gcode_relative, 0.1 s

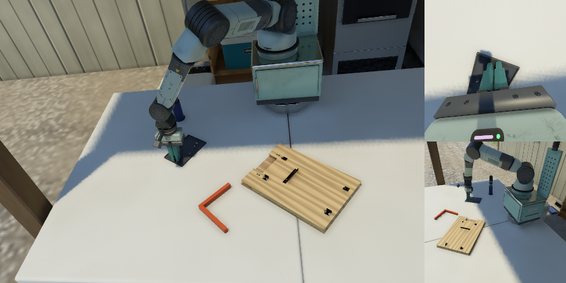R 331 -430 778, 7 -2 -100, -3 -100 1, 6. Camera 1205 -51 1654, -72 -19 -67, -10 98 -16

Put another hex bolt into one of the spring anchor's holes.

G91 G1 X-0.1 Y0.5 Z1.9 A0.0 B0.0 C0.0 S5.3
